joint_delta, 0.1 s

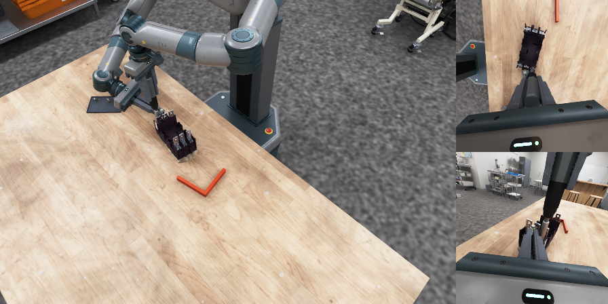R joints 44 10 -53 64 -68 73 -86, 566 134 103, -36 89 -29, 93 37 0, 5. L joints 90 34 -93 105 89 -87 -4, 590 148 228, 0 0 -100, 97 26 0, 29. Torso joints 752. Base. Camera 1005 968 1083, -41 -42 -81, -72 70 0

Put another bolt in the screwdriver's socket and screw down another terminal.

R500500499499498499501495 L500500500500499500500471 B500500500
